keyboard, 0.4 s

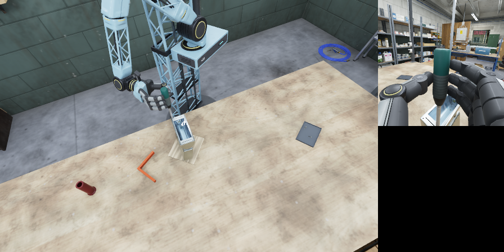R -173 613 588, 84 -6 -55, -55 0 -84, 25, tips 0 -25 175, 30 23 178, 0 23 178, -30 23 178. Base. Camera 970, -8 82 56, 100 10 0

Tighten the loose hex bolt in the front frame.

> r7 x15
